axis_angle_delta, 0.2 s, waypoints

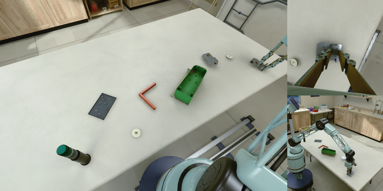R 747 -564 38, 11 10 -99, -75 -64 -15, 32. Base. Head 2 57. Camera 50 213 664, 55 2 -84, 4 -100 0

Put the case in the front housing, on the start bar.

position: -0.1 0.0 1.9; rotation: 0.54 -0.84 0.01 0.2; gripper: 2.4
